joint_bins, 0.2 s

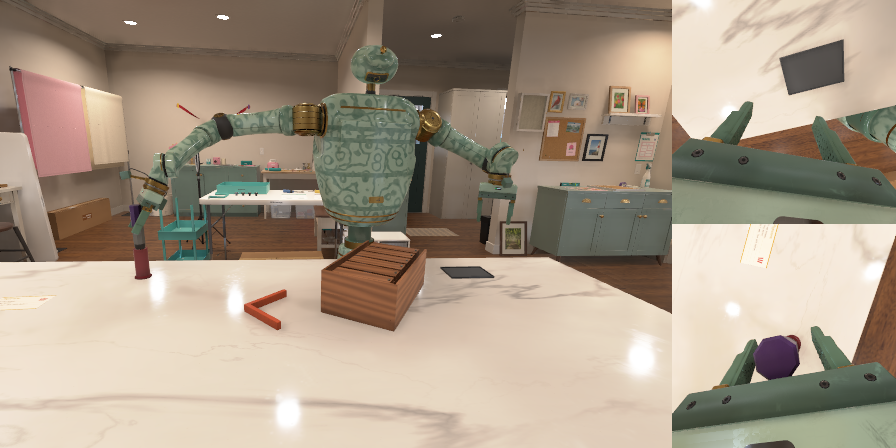R joints 101 119 -122 84 77 -49 66, 149 -792 162, 15 -46 -87, -95 -31 0, 70. L joints 32 60 -35 119 107 -122 45, 379 329 187, -1 -1 -100, -64 -77 1, 80. Torso joints 383. Base. Camera 1278 -523 417, -93 30 -23, 31 95 2

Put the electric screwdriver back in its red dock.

127 130 129 131 126 127 130 162 128 128 128 128 128 128 128 185 128 128 128 128
